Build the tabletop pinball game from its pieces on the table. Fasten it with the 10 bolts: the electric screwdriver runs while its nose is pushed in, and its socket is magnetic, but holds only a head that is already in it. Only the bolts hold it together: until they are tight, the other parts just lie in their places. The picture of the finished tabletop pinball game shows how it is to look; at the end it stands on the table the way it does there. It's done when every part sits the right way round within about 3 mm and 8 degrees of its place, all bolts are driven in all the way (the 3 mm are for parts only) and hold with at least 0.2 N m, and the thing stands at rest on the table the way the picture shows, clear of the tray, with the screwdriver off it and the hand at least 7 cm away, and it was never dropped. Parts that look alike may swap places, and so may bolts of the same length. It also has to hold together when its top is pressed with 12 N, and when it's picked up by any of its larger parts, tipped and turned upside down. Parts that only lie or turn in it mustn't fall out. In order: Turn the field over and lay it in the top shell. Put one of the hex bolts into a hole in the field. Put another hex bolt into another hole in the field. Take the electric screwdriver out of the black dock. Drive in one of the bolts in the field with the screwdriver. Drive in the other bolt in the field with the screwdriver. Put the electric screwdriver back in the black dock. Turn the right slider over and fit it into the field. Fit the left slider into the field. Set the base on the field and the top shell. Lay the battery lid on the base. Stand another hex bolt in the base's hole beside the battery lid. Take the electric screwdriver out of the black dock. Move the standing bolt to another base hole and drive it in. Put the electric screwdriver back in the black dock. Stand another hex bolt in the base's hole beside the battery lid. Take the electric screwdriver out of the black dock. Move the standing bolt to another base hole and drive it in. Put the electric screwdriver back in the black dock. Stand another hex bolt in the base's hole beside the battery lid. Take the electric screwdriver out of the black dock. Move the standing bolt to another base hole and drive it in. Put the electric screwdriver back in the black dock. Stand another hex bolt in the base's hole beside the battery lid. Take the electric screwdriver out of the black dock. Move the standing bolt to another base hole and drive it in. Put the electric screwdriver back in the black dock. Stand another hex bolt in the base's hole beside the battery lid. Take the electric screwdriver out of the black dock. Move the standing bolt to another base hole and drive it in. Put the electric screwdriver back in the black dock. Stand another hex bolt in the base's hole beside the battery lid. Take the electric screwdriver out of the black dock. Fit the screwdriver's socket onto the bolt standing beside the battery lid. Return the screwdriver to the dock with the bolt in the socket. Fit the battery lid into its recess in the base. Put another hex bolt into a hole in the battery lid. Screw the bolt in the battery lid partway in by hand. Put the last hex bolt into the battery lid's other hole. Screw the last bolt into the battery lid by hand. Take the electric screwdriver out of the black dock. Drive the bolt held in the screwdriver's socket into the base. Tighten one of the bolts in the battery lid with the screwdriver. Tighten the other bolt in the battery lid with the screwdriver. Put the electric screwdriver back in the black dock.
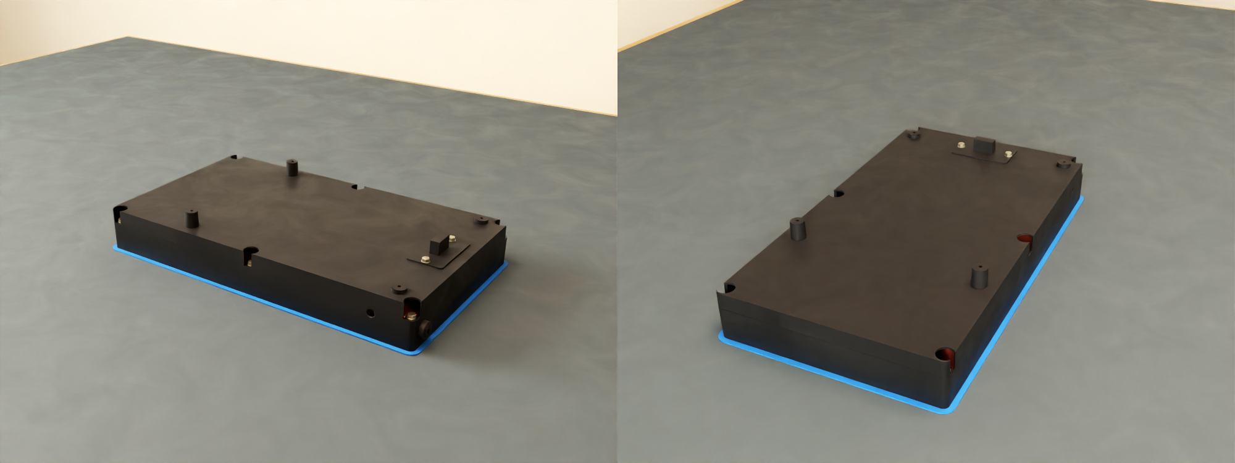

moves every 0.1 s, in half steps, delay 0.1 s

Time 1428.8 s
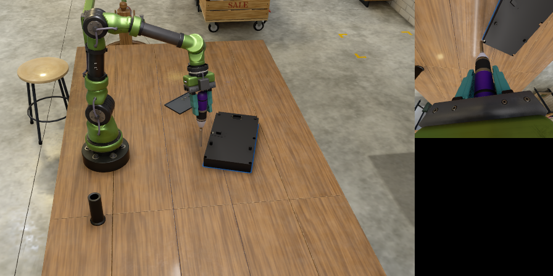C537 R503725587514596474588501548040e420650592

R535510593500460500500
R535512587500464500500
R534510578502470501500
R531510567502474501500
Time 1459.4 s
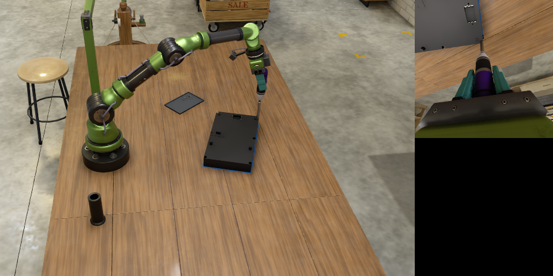C537 R560736647529596497512499599039e475683611

R501502498
hold
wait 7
R500498500
R500496500
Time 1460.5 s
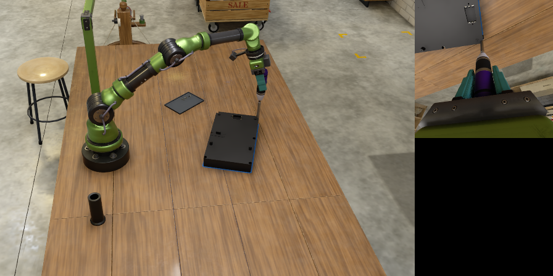C537 R560736647529596497512499599039e475683611

hold
R499498497
R499500497
R499502497
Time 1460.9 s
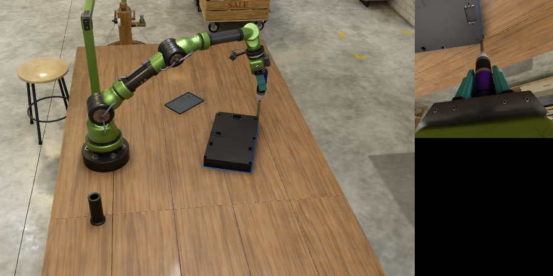C537 R560736647529596497512499599039e475683611

hold
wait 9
R501498498
R501496496
hold
